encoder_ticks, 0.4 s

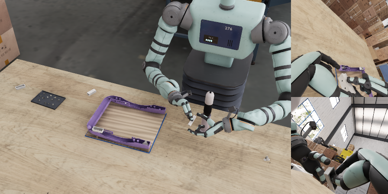R joints 19 20 -29 111 25 -16 20, 502 -5 170, 55 65 -52, 53 20 82, 0, tips 13 33 103, 14 44 105, 5 37 55. L joints 35 31 -29 92 105 -52 75, 511 14 165, -25 -97 -1, -84 21 50, 42, tips 13 -2 105, 13 -76 105, 5 -37 62. Torso joints 239. Base. Camera 1505 195 1132, -71 -28 -64, -38 93 1
2259,2272,1718,3307,2334,1862,2275,0,13,33,103,14,44,105,5,37,55,2451,2399,1723,3100,3239,1460,2903,42,13,-2,105,13,-76,105,5,-37,62,239,0,0,2048

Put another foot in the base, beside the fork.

2243,2281,1743,3351,2342,1788,2296,0,13,36,102,15,42,103,5,37,55,2435,2433,1756,3087,3313,1423,2859,42,13,-1,105,12,-76,105,5,-37,62,239,0,0,2048
